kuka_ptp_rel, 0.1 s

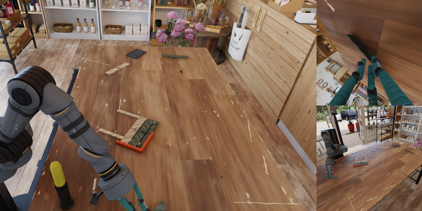R joints 30 -13 24 126 -128 17 45, 632 -278 38, 52 -38 -77, -62 46 -64, 22. Torso joints 584. Base. Camera 589 -669 802, 11 79 -60, 99 -9 6

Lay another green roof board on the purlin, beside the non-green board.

PTP_REL {A1 0.35, A2 -0.57, A3 0.10, A4 0.16, A5 -0.48, A6 0.28, A7 0.55}
GRIP(15.0)
